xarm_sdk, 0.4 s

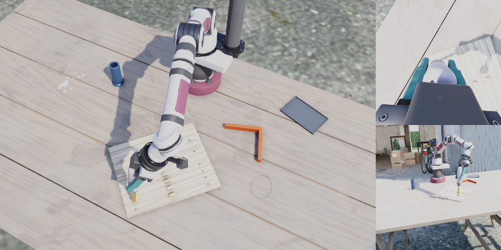R 553 60 178, 19 -42 -89, -91 -42 0, 36. Camera 862 392 1091, -49 -25 -83, -46 89 0
arm.set_servo_cartesian([553.4, 60.0, 178.2, 179.9, -27.4, -65.0])
arm.set_gripper_position(380)

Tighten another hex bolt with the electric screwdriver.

arm.set_servo_cartesian([558.4, 32.3, 183.4, 180.1, -19.6, -65.3])
arm.set_gripper_position(274)
